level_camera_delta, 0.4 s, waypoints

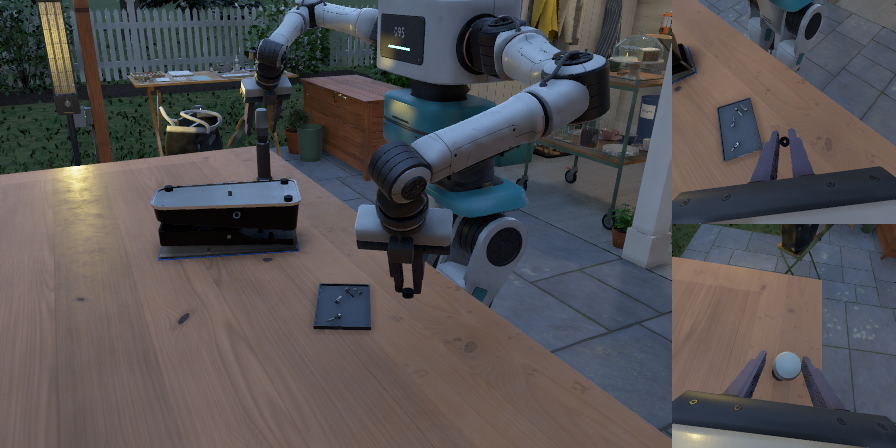R -219 372 1622, -21 86 46, 91 0 42, 64. L 114 429 791, 14 86 49, 97 -3 -23, 17. Base. Camera 1282, 0 38 92, 100 0 0

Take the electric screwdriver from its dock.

R500504501500500500460 L378468576501476498483 B500500500
